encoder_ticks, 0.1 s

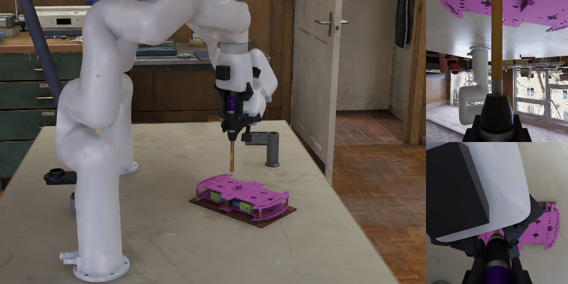R joints 32 10 19 99 -3 73 7, 401 62 270, -1 -1 -100, 69 -72 0, 31. L joints 49 21 -46 122 71 106 35, 402 64 217, -48 -84 -26, 87 -50 0, 31. Camera 208 -1636 709, 8 95 -30, 100 -8 0
2411,2157,2260,3171,2011,2881,2133,31,2600,2285,1525,3431,2852,3249,2441,31

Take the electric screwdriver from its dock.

2411,2157,2260,3171,2011,2881,2133,19,2600,2285,1525,3431,2852,3249,2442,19
